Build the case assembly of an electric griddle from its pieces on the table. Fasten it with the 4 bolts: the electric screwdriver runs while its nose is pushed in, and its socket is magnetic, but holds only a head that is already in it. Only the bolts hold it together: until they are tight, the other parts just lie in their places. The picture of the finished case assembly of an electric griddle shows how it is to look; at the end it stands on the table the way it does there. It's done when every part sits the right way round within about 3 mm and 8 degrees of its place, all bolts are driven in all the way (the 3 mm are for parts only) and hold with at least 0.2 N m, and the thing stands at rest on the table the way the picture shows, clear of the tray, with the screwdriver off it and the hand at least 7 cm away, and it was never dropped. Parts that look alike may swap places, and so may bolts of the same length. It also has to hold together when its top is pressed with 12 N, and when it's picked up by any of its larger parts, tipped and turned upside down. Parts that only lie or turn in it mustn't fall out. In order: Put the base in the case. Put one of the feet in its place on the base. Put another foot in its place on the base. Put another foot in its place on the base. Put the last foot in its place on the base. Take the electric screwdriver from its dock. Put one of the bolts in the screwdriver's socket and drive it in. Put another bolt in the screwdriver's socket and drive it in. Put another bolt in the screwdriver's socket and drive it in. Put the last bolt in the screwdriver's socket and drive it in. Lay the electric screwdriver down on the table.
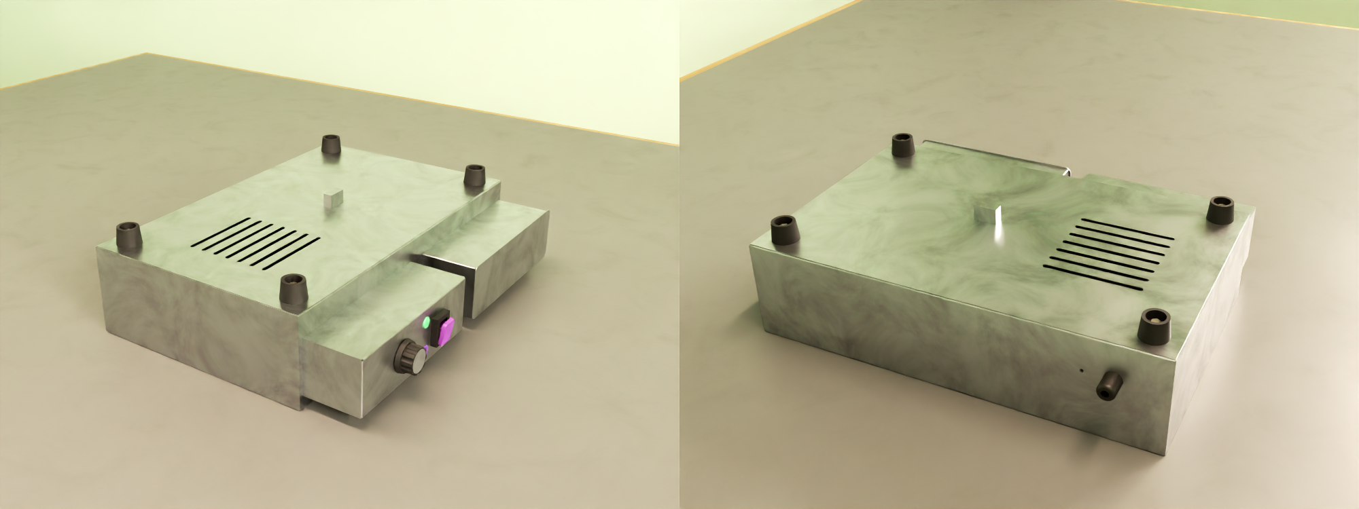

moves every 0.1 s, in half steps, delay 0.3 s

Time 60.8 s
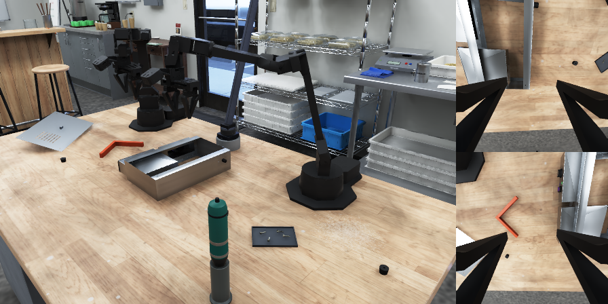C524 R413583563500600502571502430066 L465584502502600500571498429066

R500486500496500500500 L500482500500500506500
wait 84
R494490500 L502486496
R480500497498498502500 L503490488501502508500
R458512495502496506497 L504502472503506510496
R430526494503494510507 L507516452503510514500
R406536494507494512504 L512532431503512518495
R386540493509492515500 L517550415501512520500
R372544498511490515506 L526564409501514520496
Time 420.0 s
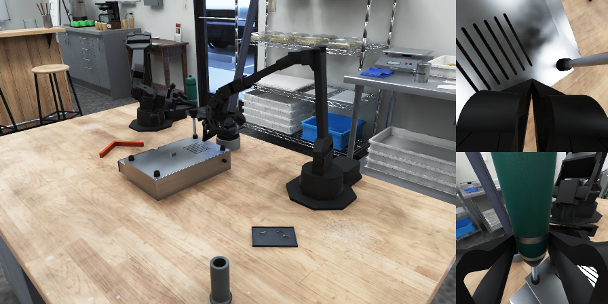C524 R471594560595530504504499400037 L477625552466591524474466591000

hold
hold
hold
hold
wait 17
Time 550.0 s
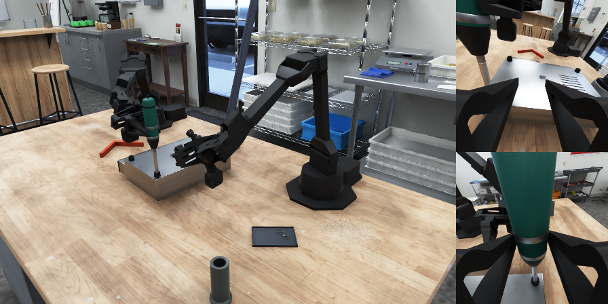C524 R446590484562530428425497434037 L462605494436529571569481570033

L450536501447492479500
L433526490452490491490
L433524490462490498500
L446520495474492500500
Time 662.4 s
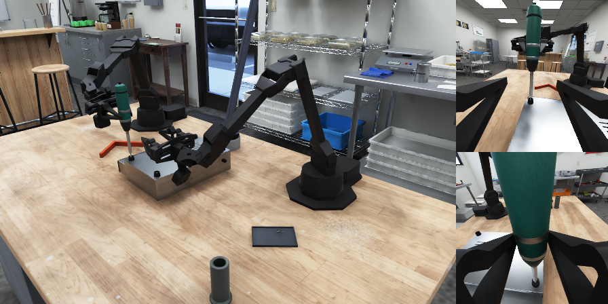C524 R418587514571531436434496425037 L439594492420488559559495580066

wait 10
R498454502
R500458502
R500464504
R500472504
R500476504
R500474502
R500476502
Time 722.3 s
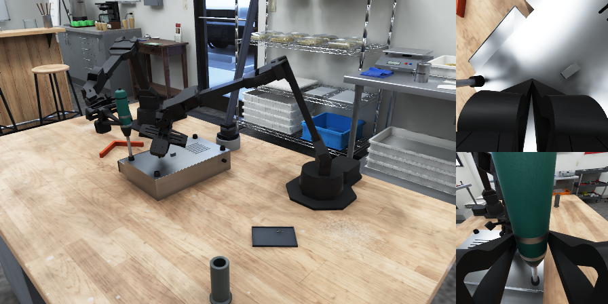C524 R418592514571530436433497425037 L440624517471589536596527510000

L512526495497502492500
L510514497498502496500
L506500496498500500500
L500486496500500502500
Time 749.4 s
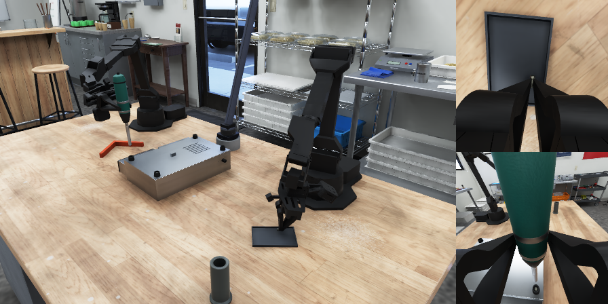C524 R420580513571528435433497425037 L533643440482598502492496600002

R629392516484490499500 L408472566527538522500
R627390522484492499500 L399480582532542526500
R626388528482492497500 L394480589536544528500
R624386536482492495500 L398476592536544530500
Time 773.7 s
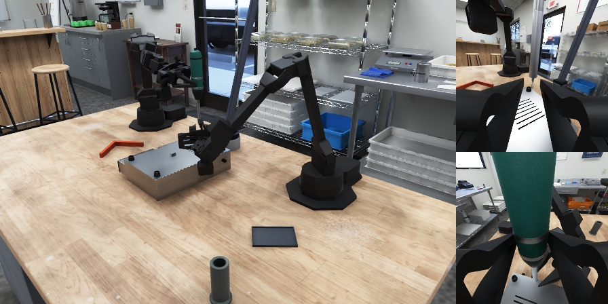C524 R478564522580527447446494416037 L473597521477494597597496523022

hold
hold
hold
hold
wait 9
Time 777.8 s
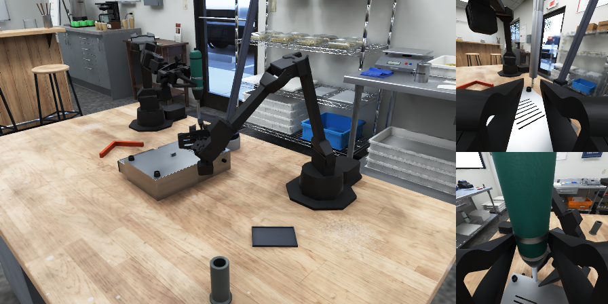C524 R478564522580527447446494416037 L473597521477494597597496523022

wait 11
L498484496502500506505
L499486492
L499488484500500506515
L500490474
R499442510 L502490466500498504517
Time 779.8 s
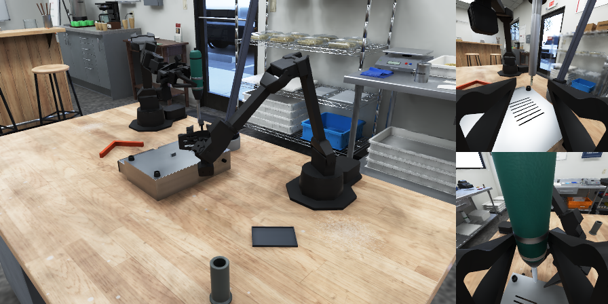C524 R478564522580527447446494416037 L473597519477494597597497523046

R577492551496482496500 L556502510492512505500
R575516549496482496500 L570508531490516503500
R565540544498486496500 L577508543488520505500
R550548533498490496500 L575510547488520503500
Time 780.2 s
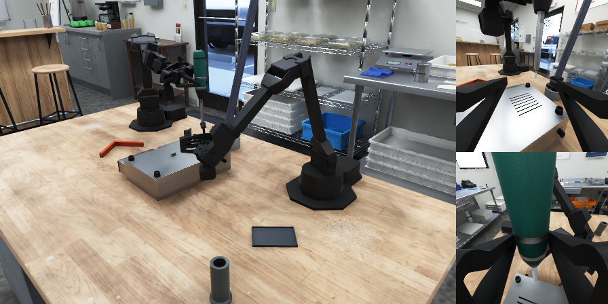C524 R482565524582528450449495414037 L476597514478494597598497521066

R535542522498496496500 L562506540490518505500
R521530513498498496500 L544500529
R514512507 L525494518496506506500
R508498503
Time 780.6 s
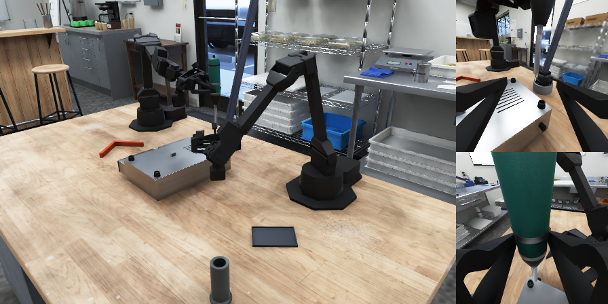C524 R493574531586529458458494410037 L487601518487500599599498513066

hold
hold
L504488504500502504500
hold
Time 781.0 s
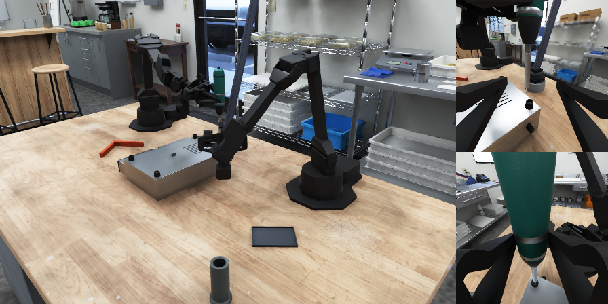C524 R495582533586530459459495409037 L492602522492502600600498508066

hold
hold
hold
hold
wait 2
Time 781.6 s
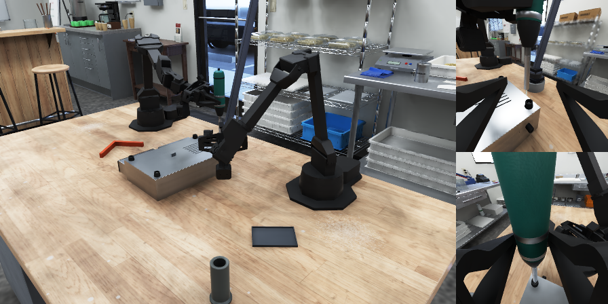C524 R495583532586530459458495409037 L492602522492503600600498508066

hold
hold
hold
hold
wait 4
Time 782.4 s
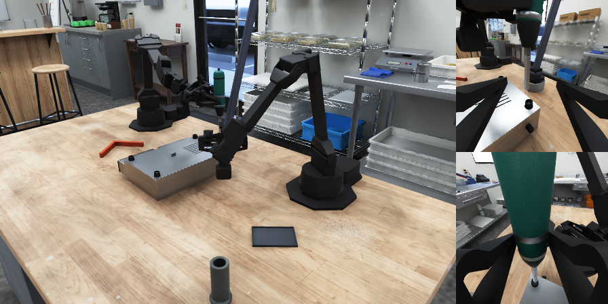C524 R495583532586530459458495409037 L492602522492503600600498508066

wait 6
R508470503
R510476503
R514484505
R516492505
R516492505
R514490505
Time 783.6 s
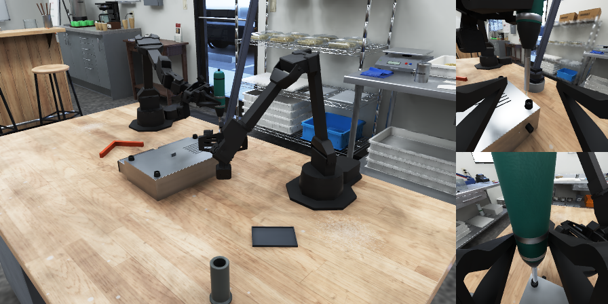C524 R495584532586530459458495409037 L492602522492503600600498508066

R512482505
hold
hold
hold
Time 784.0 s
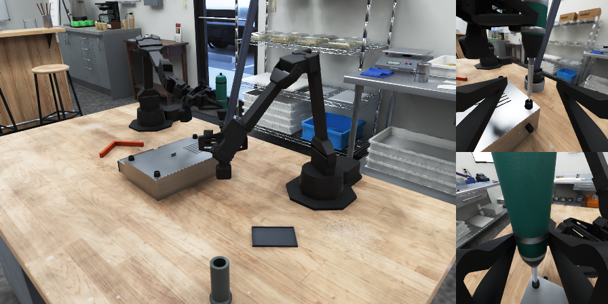C524 R497587532586530459458495409037 L492602522492503600600498508066

hold
hold
hold
hold
hold
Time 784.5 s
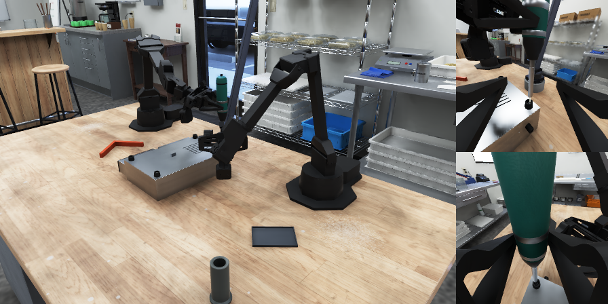C524 R497588533586530459458495409037 L492602522492503600600498508066

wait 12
R504468502
R502468500
R498470498
R496470498
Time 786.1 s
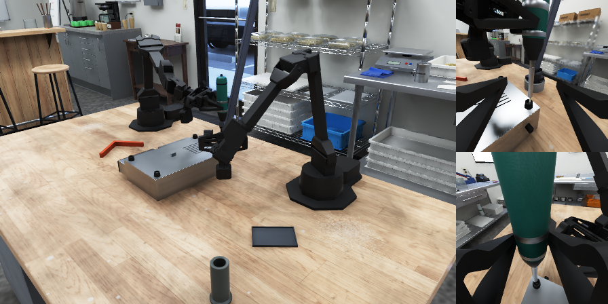C524 R497588533586530459458495409037 L492602522492503600600498508066

R494470496
R492468494
hold
hold
hold
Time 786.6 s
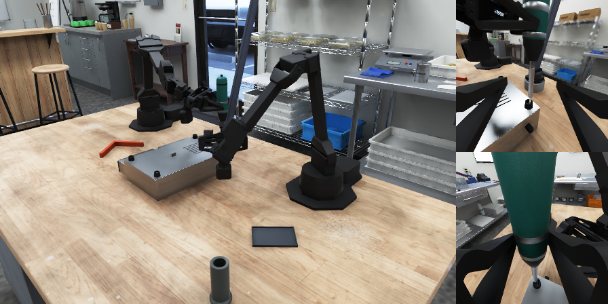C524 R497588533586530460459495409037 L492602522492503600600498508066

hold
hold
hold
hold
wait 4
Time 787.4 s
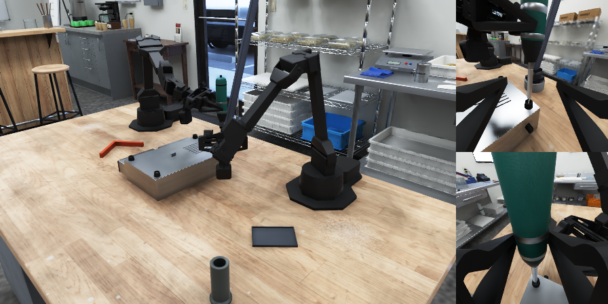C524 R497589532586530459459495409037 L492602522492503600600498508066

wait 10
R498462496
R498458494 L502488502
R500454494
R501450492
hold
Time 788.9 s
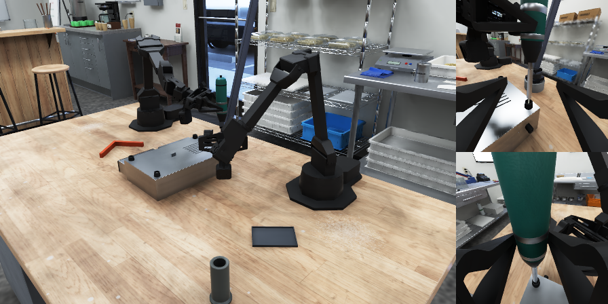C524 R497589532586530459459495409037 L492602522492503600600498508066

hold
hold
R500454494
hold
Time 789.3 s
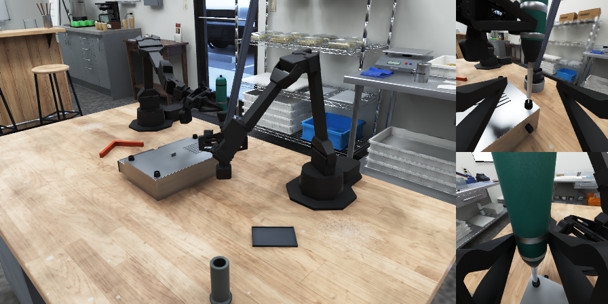C524 R497588532586531460459496409037 L492602522492503600600498508066

hold
hold
hold
hold
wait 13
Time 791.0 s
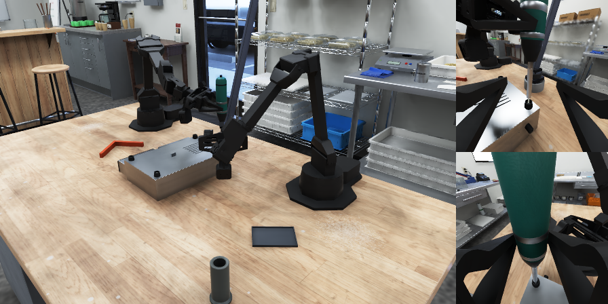C524 R497588532586531460459496409037 L492602522492503600600498508066

R500456496
R498458496
R498460498
hold
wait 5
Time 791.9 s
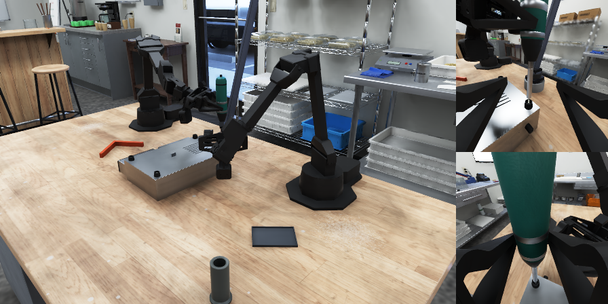C524 R497588532586530459459495409037 L492602522492503600600498508066

hold
hold
hold
hold
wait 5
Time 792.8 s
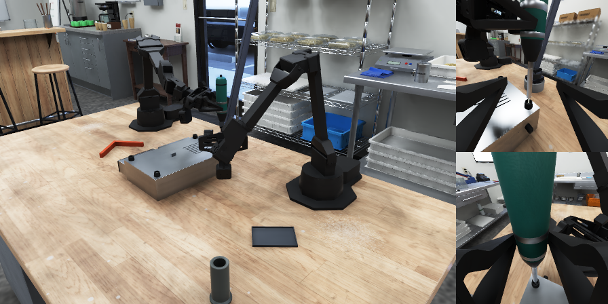C524 R497588532586530459459495409037 L492602522493503600600498508066

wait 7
R498464498
R498468500
R500472500
R502478502
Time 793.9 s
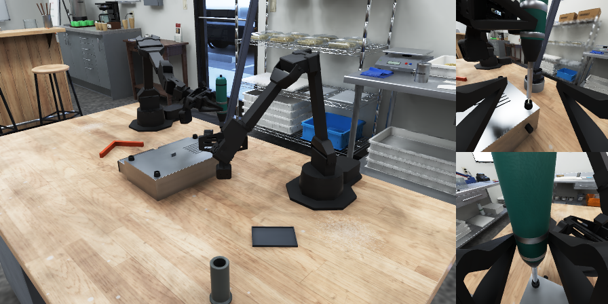C524 R497588532586530459459495409037 L492602522493503600600498508066

R502478502
R502478502
R504476502
hold
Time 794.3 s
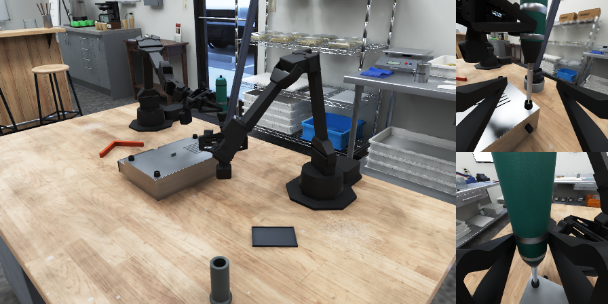C524 R497589532586530459459495409037 L492602522493503600600498508066

hold
hold
hold
hold
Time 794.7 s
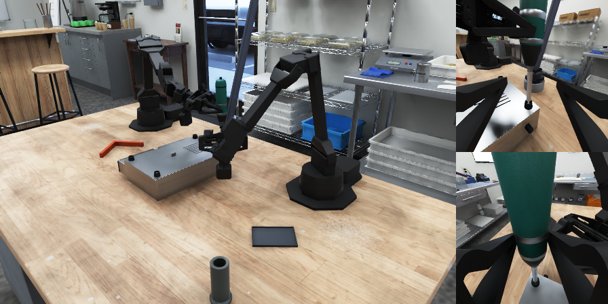C524 R496590532586530459458495409037 L492602522493503600600498508066

hold
hold
hold
hold
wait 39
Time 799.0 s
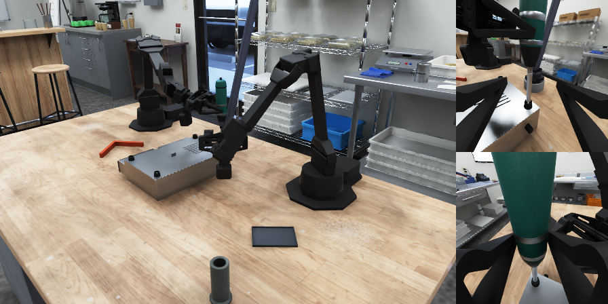C524 R496591532586530459458495409037 L492602522493503600600498507066

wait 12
R504462498
R504460494
R506456492
R507452488
hold
hold
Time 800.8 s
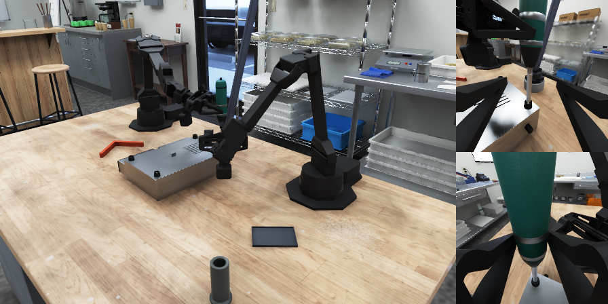C524 R496591532586530459458495409037 L492602522493503600600498507066

hold
R504454494
hold
hold
